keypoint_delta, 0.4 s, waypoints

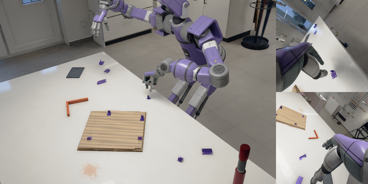R -269 667 1756, 0 100 0, -54 0 -84, 96, tips 15 -12 123, 21 106 124, 4 106 125, -13 107 122. L 15 917 1447, -27 96 -12, 60 7 -80, 9, tips 15 -29 125, 16 -64 125, 6 -44 74, -10 -40 66. Base. Camera 983, -3 55 84, 100 6 0

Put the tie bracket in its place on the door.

R500500500 L495548498501500494495500501t500500500i500499500m500500500r500500500
